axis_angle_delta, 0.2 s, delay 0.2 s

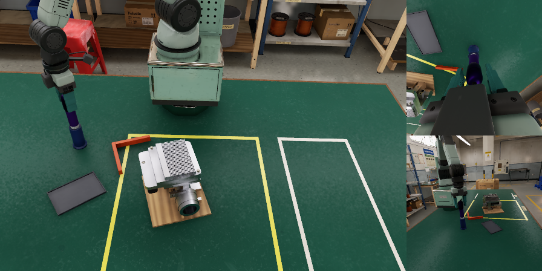R 256 -358 187, -1 0 -100, -79 -62 1, 52. Camera 1090 14 869, -72 4 -70, 1 100 5

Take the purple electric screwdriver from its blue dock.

position: 0.0 0.1 -1.8; rotation: -0.79 -0.47 -0.40 0.2
